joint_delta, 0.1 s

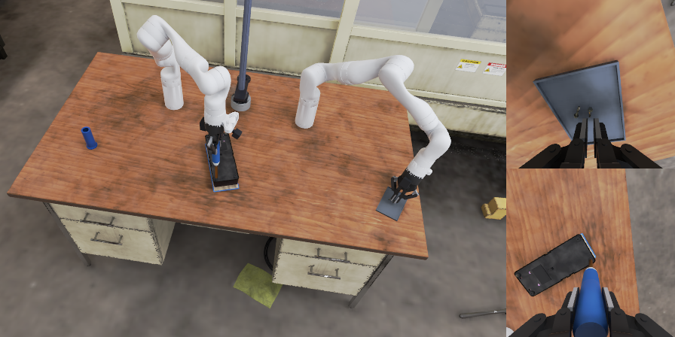R joints 15 44 -45 57 29 89 29, 536 -16 1037, 0 0 -100, 98 -18 0, 30. L joints -48 55 15 76 -39 59 -62, 474 741 801, 28 -22 -93, 62 79 -1, 7. Camera 1488 197 2151, -62 -4 -79, -14 99 5

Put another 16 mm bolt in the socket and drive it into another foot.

R496500500502500498502470 L500500500500500500500501
